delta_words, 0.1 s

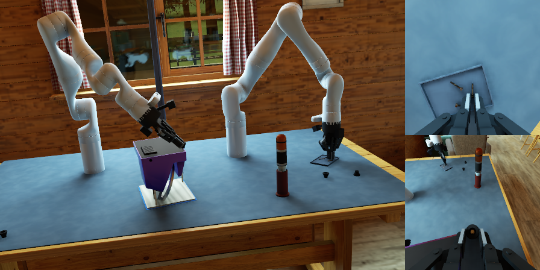R -117 372 1286, 67 74 8, 7 4 -100, 23. L 504 571 1590, 0 100 0, 85 0 52, 6. Camera 599, -2 27 96, 100 8 0

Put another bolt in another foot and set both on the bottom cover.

R down 5 tipaway 0 close 23 L right 0 close 6
